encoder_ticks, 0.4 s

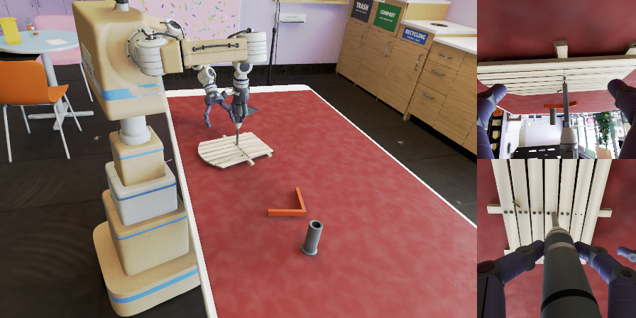R joints 97 21 -104 96 -74 3 76, 403 -166 158, 4 4 -100, 0 100 4, 25, tips 0 -18 144, 0 24 146. L joints 78 15 -117 79 -17 13 -26, 394 -27 74, -3 -71 -70, 100 -5 1, 109, tips 0 63 146, 0 -62 147. Torso joints 529. Base. Camera -248 -1185 758, 45 70 -56, 86 -51 6
3151,2283,864,3144,1200,2077,2908,25,0,-18,144,0,24,146,2931,2216,713,2947,1857,2201,1757,109,0,63,146,0,-62,147,529,0,0,2048

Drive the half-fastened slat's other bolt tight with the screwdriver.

3142,2282,860,3140,1205,2071,2905,10,0,6,133,0,-16,126,2931,2216,713,2946,1857,2202,1757,109,0,63,146,0,-63,147,529,0,0,2048
